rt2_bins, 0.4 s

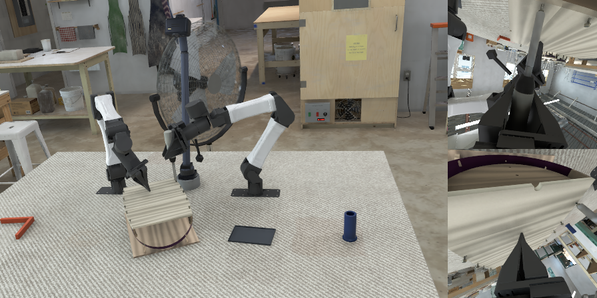R 284 -67 129, 21 59 -78, -68 66 31, 0. L 208 -7 230, 52 -80 -29, 84 54 0, 29. Camera 1657 535 852, -91 -20 -37, -18 98 -8

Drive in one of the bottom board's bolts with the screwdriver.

0 128 128 128 128 128 128 255 128 128 128 128 128 128 189
